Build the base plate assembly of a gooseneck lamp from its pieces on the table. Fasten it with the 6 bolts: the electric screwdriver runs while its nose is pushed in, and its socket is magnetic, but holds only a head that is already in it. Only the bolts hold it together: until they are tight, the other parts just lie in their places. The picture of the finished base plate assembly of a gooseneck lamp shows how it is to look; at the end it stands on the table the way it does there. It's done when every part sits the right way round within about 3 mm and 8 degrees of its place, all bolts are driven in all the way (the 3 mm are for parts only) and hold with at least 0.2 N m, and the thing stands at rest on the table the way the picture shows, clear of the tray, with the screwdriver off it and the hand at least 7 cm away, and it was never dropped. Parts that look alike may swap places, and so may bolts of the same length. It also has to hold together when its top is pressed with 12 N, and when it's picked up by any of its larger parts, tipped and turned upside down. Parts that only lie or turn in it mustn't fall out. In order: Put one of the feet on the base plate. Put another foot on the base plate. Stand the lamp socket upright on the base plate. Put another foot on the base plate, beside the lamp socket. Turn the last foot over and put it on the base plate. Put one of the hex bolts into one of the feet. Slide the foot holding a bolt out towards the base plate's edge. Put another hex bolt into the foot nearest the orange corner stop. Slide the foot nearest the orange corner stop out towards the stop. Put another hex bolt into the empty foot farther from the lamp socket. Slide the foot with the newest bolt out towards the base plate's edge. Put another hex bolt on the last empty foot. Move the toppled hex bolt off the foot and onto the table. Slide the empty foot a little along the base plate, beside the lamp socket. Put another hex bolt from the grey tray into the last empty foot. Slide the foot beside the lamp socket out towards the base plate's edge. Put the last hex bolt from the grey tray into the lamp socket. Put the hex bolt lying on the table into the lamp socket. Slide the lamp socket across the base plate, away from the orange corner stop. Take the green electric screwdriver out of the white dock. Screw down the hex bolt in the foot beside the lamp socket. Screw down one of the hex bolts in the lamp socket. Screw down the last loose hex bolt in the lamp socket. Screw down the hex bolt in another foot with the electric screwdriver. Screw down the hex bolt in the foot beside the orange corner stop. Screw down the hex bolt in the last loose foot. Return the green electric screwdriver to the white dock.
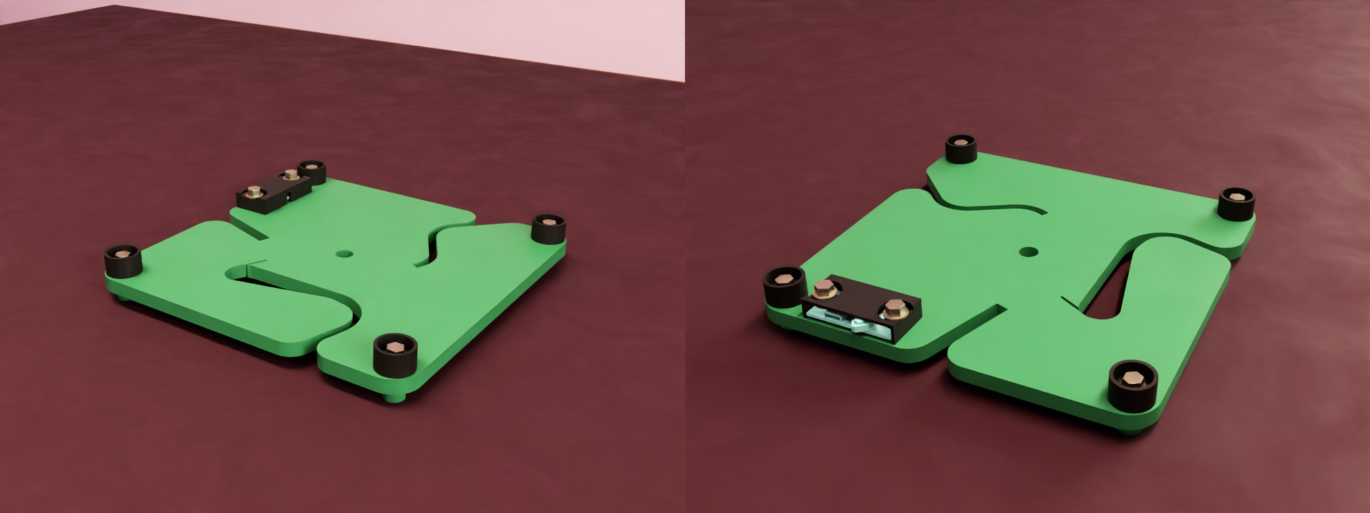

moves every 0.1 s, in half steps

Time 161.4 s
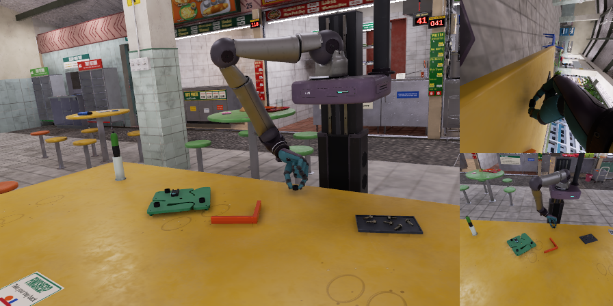C513 R546601543478569431595500470007t515530624i515561626m507544567r490541559l478540554e496487559

R501494496539500488500
R499492494543500486500i501494498
R497494493546500485500
R497494493546500485500
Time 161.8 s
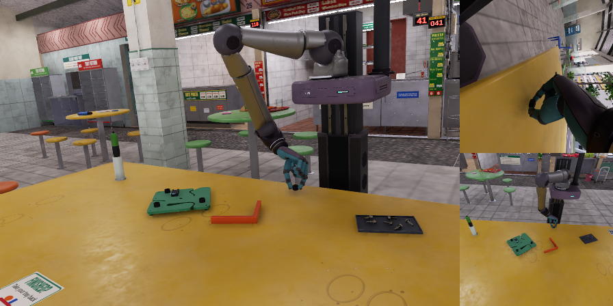C513 R546600543484585450595500470007t515530624i516561625m507544567r490541559l478540554e500478546

R499496494546500485500
R500496493546500485500
R498498492548500486500
R498498492548500486500
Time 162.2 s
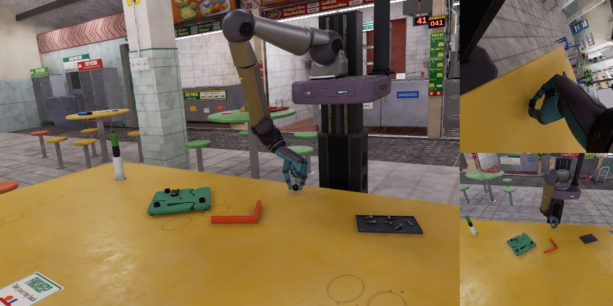C513 R546600543492596473595500470007t515530624i516561625m507544567r490541559l478540554e508470531

R498500492548500486500
R498500492548500486500
R497500491548500486500
R498500492546502485500
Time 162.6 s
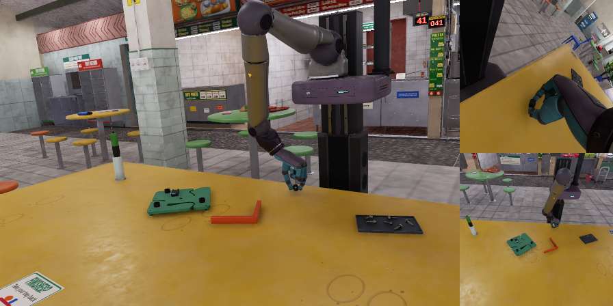C513 R546601542500600499596500470007t515530624i516561625m507544567r490541559l478540554e519468516

R497502493546502485500
R497502493546502485500
R497504493548500486500
R497504493548500486500
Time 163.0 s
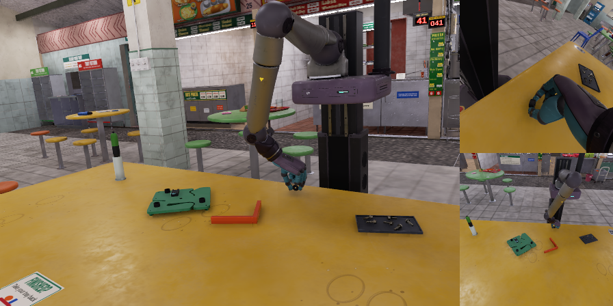C513 R546601542508597525595500470007t515530624i516561625m507544567r490541559l478540554e530471505

R497504493549500485500
R496504495546500485500
R498506496543500486500
R497506498537500489500
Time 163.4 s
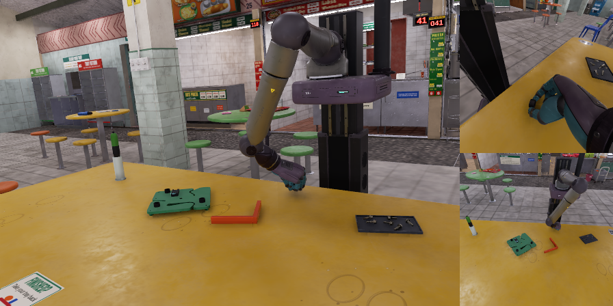C513 R546602542516586548595500470007t515530624i516561625m507544567r490541559l478540554e540480497

R498504499530500491500
R498506499522500493500
R500512500
R502512501507500497500
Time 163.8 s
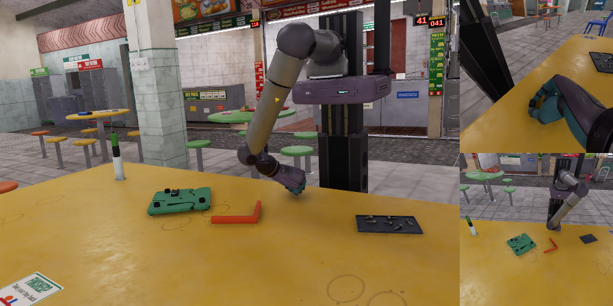C513 R545603541519579558595500470007t515530624i516561625m507544567r490541559l478540554e543486495

R502508501t500505499i500495499
Rt500502500i500498500
Rt500499500i500501500
Rt500497500i500502500
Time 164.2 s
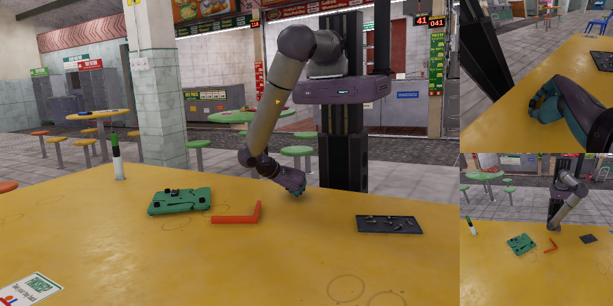C513 R546603541519579559595500470009t515529625i515562626m507544567r490541559l478540554e543488495

Rt500495500i500504500
Rt500491500i500511500m500500502r500500502l500500502
Rt500490500i500509500l500499504
Rt500492500m500500502
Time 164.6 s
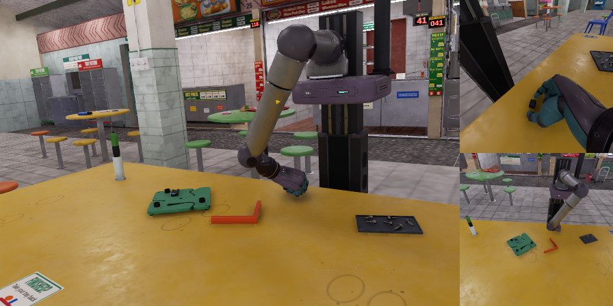C513 R546603541519579559595500470023t516520624i515572626m507544569r490541561l478540557e543488495

Rt499495500m500500505r500500502l501499503
Rt499499500
Rt499501500m499500504r500500502
R501498503496500502500t499502500r500500502l500500501
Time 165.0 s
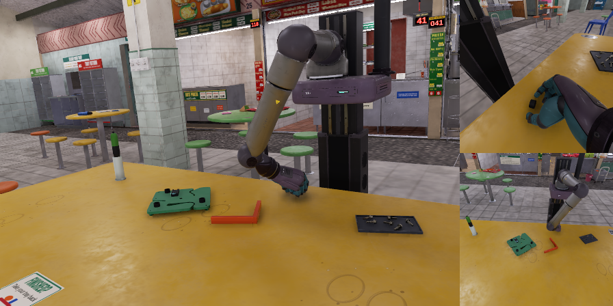C513 R546603541519579559595500470025t515518624i515572626m506544574r490541563l479539559e543488495

R501498503491500503500m500500501r500500502
R502496504484500506500t499502500
R502494504476500508500r500499501
R503494507469500510500t500502500r500499501
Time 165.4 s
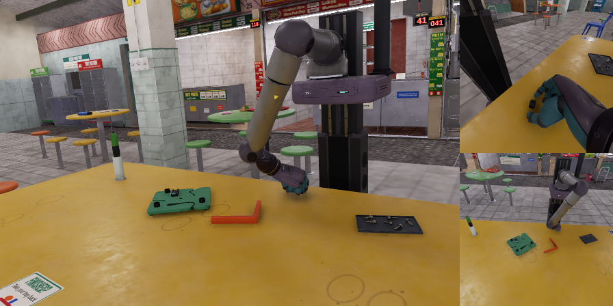C513 R546603541516585551595500470023t515520624i516572626m506543574r490541565l478539560e542484496

R502494508463500511500t500502500
R503494509458500512500r500500501
R503492509455500513500e439444548
R502494511454500515500
